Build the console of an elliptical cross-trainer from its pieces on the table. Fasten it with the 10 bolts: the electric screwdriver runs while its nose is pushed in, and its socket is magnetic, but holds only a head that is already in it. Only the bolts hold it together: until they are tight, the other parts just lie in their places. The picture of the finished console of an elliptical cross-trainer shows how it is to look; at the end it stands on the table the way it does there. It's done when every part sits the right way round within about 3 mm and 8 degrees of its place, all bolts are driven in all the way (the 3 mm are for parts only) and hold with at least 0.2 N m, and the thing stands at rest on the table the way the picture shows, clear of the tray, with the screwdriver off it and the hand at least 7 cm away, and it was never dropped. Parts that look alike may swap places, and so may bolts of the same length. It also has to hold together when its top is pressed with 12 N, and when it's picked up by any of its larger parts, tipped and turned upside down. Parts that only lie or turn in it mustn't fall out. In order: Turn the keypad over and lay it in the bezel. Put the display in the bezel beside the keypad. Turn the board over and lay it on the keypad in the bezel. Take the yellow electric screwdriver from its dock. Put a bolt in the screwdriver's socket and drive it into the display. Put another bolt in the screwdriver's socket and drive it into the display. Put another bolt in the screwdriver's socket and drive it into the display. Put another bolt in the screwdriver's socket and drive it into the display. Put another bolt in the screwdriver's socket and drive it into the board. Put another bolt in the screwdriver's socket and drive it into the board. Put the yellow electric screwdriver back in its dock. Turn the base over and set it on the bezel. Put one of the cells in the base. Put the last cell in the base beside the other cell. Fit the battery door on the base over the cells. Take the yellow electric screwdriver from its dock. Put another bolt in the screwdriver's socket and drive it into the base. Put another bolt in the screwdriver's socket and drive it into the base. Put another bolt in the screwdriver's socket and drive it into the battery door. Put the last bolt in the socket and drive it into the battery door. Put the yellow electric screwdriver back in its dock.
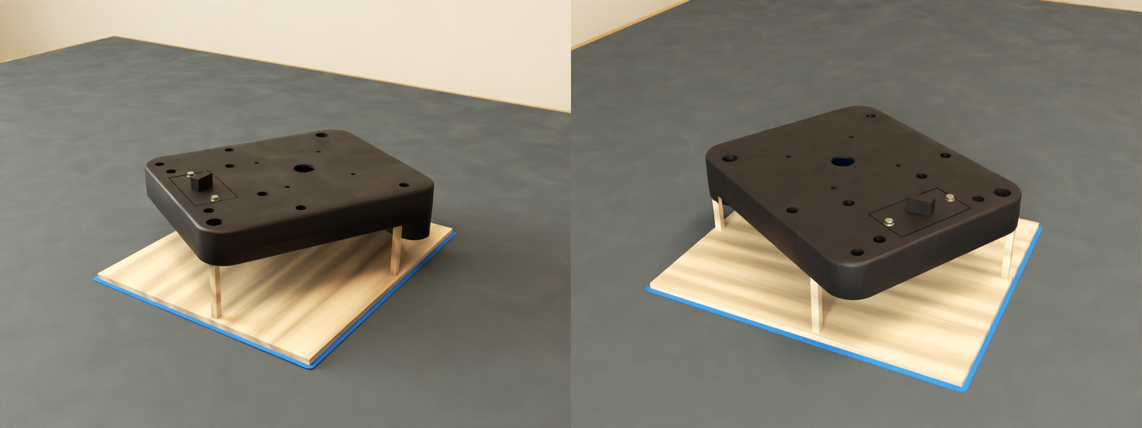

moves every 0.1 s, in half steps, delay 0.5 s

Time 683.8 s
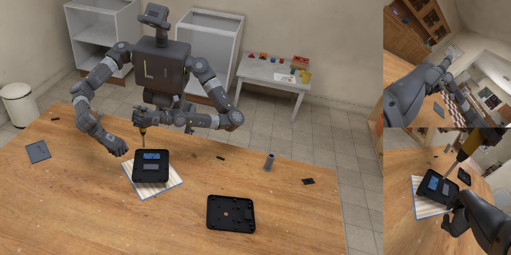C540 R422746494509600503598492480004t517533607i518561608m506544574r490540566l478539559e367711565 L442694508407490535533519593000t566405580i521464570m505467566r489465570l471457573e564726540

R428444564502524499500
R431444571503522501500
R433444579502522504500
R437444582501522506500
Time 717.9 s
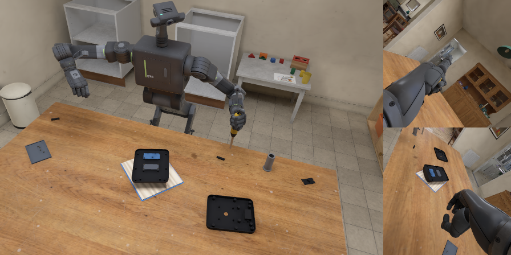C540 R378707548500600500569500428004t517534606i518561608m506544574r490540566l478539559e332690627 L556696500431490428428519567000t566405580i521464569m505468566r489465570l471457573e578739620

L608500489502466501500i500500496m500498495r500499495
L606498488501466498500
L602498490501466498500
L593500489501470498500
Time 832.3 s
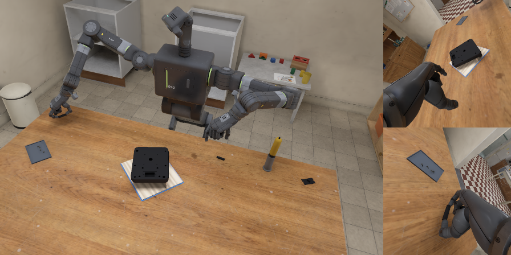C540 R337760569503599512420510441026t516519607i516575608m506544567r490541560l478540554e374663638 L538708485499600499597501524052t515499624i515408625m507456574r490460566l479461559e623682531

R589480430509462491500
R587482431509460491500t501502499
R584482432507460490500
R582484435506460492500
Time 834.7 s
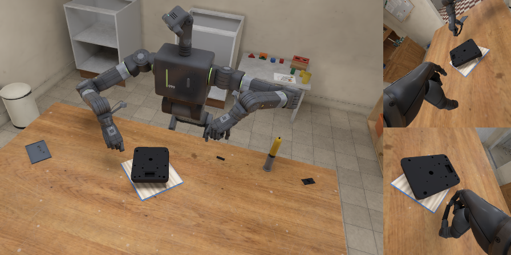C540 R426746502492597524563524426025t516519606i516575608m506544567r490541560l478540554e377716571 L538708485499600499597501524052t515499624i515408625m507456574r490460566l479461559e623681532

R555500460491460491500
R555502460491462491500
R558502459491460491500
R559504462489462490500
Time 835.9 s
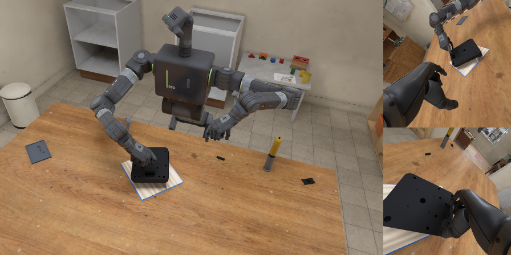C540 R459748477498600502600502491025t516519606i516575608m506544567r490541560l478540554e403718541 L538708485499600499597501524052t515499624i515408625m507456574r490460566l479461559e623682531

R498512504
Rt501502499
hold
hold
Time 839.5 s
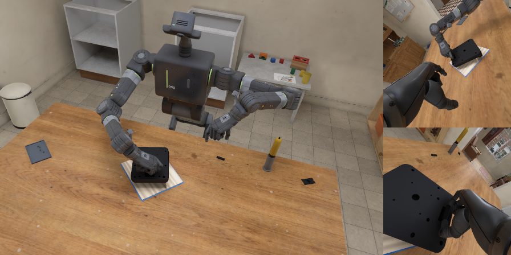C540 R464756473501600499600499503025t516519607i516575608m506544567r490541560l478540554e410720538 L538708485499600499597501524052t515499624i515408625m507456574r490460566l479461559e623681531

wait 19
Rt499502499
hold
R499504502i501497499
R497512505499498496500t500502500
R497514505
R497512505
Ri500497499
hold
hold
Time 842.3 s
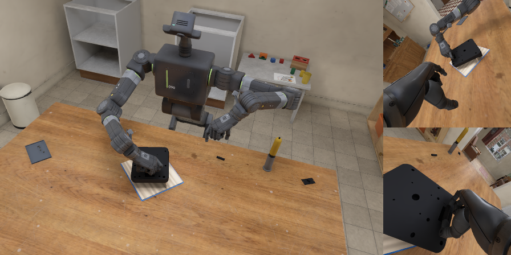C540 R464757473502600499600498504025t516519606i517575608m506544567r490541560l478540554e410721539 L538708485499600499597501524052t515499624i515408625m507456574r490460566l479461559e623681531

hold
hold
hold
hold
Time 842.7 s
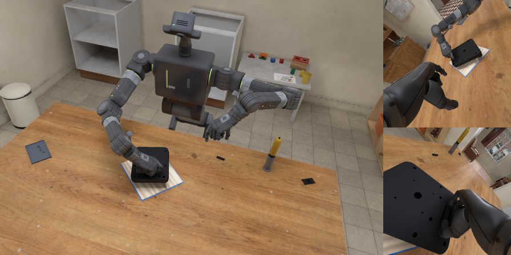C540 R464759474503600499600497504025t516519607i517575608m506544567r490541560l478540554e409722539 L538708485499600499597501524052t515499624i515408625m507456574r490460566l479461559e623681531

hold
Rt501502499
hold
hold
Rt500502500
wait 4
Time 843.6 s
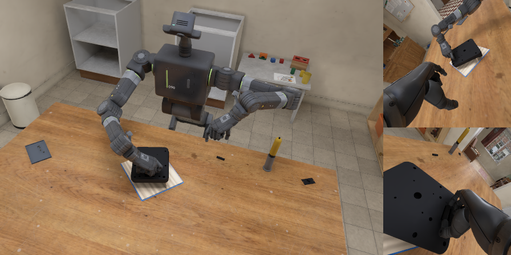C540 R464759474503600498600497504025t516519606i516575607m506544567r490541560l478540554e409722539 L538708485499600499597501524052t515499624i515408625m507456574r490460566l479461559e623681531

hold
hold
hold
hold
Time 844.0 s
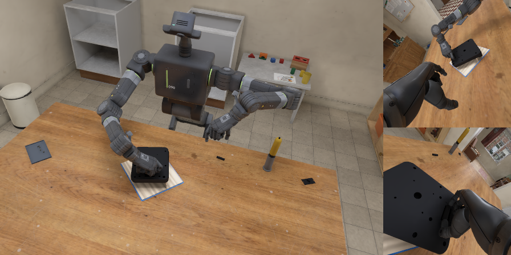C540 R464759474503600498600497504025t516519607i516575607m506544567r490541560l478540554e409722539 L538708485499600499597501524052t515499624i515408625m507456574r490460566l479461559e623681531

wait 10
R501502502500502500500
R501506502500504500500
R501508502
R499506502
R499508502
R501508502
R499498502
R499496502
hold
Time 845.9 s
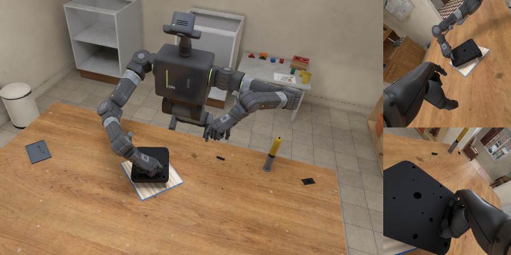C540 R465760473503600499600497503025t516519607i516575607m506544567r490541560l478540554e410723540 L538708485499600499597501524052t515499624i515408625m507456574r490460566l479461559e623681531

hold
hold
hold
hold
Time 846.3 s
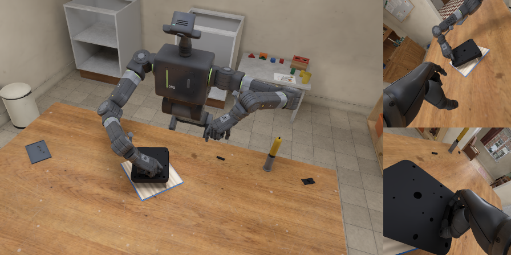C540 R465761474503600499600498503025t516519606i516575607m506544567r490541560l478540554e410723540 L538708485499600499597501524052t515499624i515408625m507456574r490460566l479461559e623681531

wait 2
R499496502t500501500i500498500
Rt500501500i500499500
Rt500499500i500501500
Rt498498500i500502499
Ri500501500
Rt500499500
Rm500500502r500500502l500500501
Rm500500504l500500502
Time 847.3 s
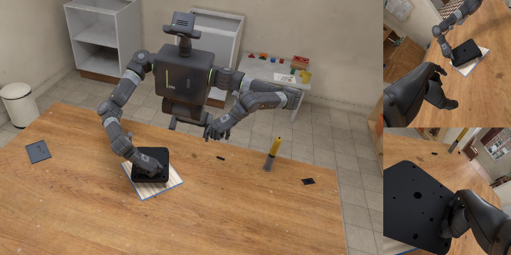C540 R465760474503600499600497503026t516519607i516575608m506544567r490541560l478540554e410723540 L538708485499600499597501524052t515499624i515408625m507456574r490460566l479461559e623681531

Rm500500505
Rm500500504r500500502l500500502
Rm500500503
Rt500498500i500502500r500500502l500500502
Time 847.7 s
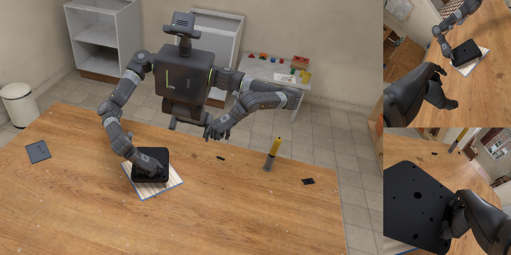C540 R465760474503600499600497503028t515517607i516576608m506544567r490541560l478540554e409723540 L538708485499600499597501524052t515499624i515408625m507456574r490460566l479461559e623681531

Rr500500502
Rr500499502l501499502
hold
hold
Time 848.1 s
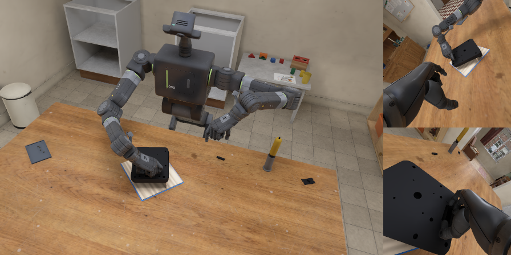C540 R465760474503600499600497503028t516517607i516576608m506544573r490541563l478540557e410723540 L538708485499600499597501524052t515499624i515408625m507456574r490460566l479461559e623681531

hold
R501492502
R500484500
R501472502
R499460502
R494448508500502500500
R484438517500506500500
R468438532502514499500
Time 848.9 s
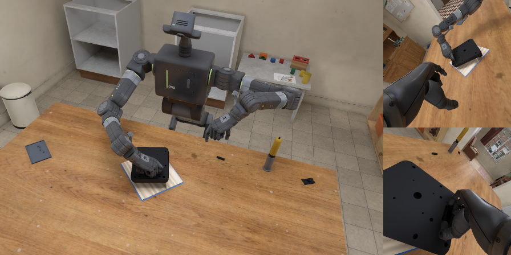C540 R465760474503600499600497503031t516516607i516578608m506544574r490540566l479539559e410722539 L538708485499600499597501524052t515499624i515408625m507456574r490460566l479461559e623681531

R449440546502522499500
R435446556502528499500
R428448561501530502500
R425446564501530502500
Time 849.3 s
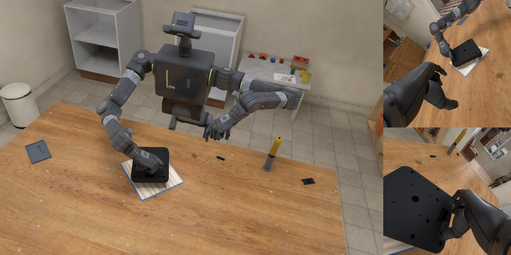C540 R464752474503600498600497502031t516515607i516578608m506544574r490540566l479539559e407720539 L538708485499600499597501524052t515499624i515408625m507456574r490460566l479461559e623681531

R425444564502530501500
R425444564502530499500e429476571
R427444565502530499500
R426444567502530501500
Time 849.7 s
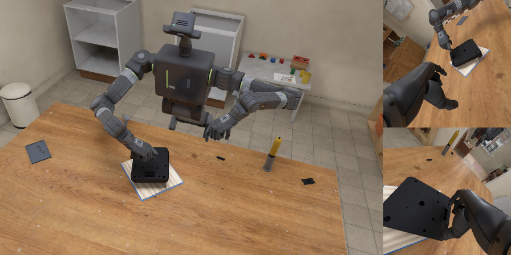C540 R455741483502600499599497487031t516515607i516578608m506544574r490540566l479539559e394719549 L538708485499600499597501524052t515499624i515408625m507456574r490460566l479461559e623681531

R424444568502532501500
R425444565502532501500
R427442563500530500500
R431446562502528501500
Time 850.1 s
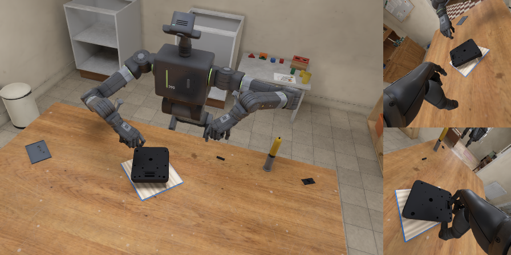C540 R440731495501600499594498467031t516515607i516578608m506544574r490540566l479539559e380715562 L538708485499600499597501524052t515499624i515408625m507456574r490460566l479461559e623682531

R436450558502528501500
R443456554502526501500
R453462545500520500500
R461470536500516500500
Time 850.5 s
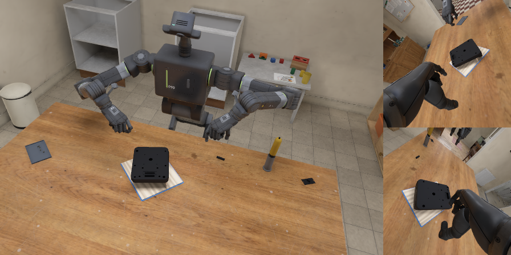C540 R426720507500600499585499447031t516515607i516578608m506544574r490540566l479539559e370709578 L538708485499600499597501524052t515499624i515408625m507456574r490460566l479461559e623682531

R470478525502512499500
R482486516502508501500
R492494507
hold
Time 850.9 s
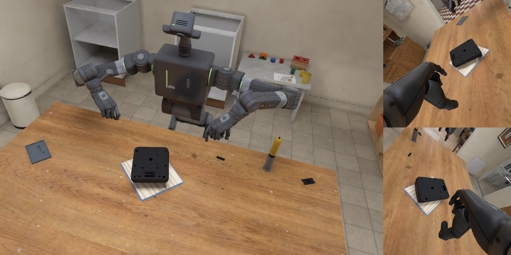C540 R414711518500600500574500433031t516515607i516578608m506544574r490540566l479539559e365702592 L538708485499600499597501524052t515499624i515408625m507456574r490460566l479461559e623682531

hold
hold
R500498500
hold
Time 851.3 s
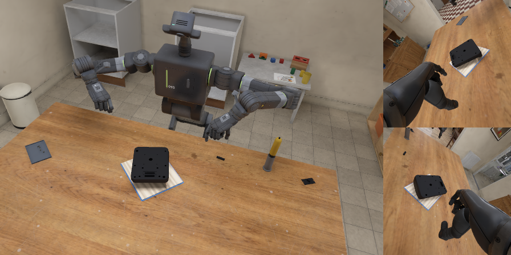C540 R409707523500600500569500428031t516515607i516578608m506544574r490540566l479539559e364699598 L538708485499600499597501524052t515499624i515408625m507456574r490460566l479461559e623682531

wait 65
B498505500
B495517500
B491531500
B487543500
B484553500
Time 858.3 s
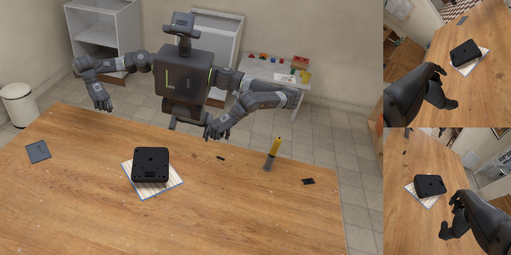C540 R409707523499600500569501428031t516515607i516578608m506544574r490540566l479539559e364699598 L538708485499600499597501524052t515499624i515408625m507456574r490460566l479461559e623682531

B482558500
B482560500
B482557500
B484553499
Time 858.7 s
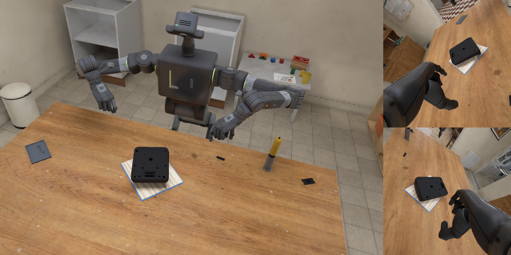C540 R419707523500600500569500428031t516515607i516578608m506544574r490540566l479539559e375699597 L549708485500600499597500524052t515499624i515408625m507456574r490460566l479461559e634682532

B487543500
B491532500
R492502500499500498500 B494517500
hold
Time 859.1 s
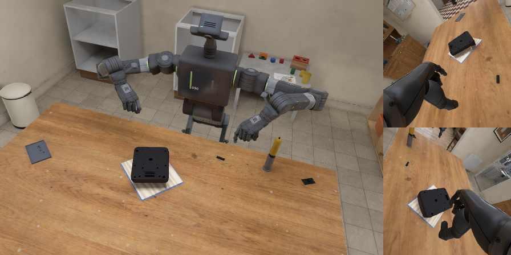C540 R446707524499600500569501428031t516515607i516578608m506544574r490540566l479539559e401699598 L575708485499600499597501524052t515499624i515408625m507456574r490460566l479461559e660682532

hold
hold
hold
R510496497
